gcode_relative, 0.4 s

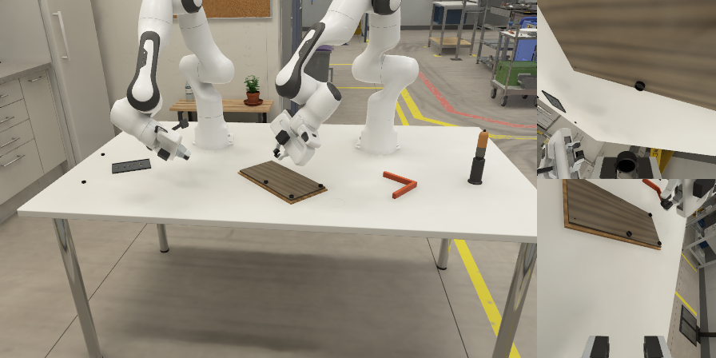R 507 -325 890, 0 83 -55, 69 40 60, 27. L 469 -12 891, 0 -64 -77, 71 54 -45, 15. Camera 1842 160 1439, -90 -14 -42, -14 99 -3

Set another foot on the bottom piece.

T1 G91 G1 X-4.0 Y-92.3 Z-18.4 A-12.5 B-0.5 C0.2 S27.2
T2 G91 G1 X-34.8 Y13.2 Z-22.1 A15.8 B-0.2 C-0.2 S9.2
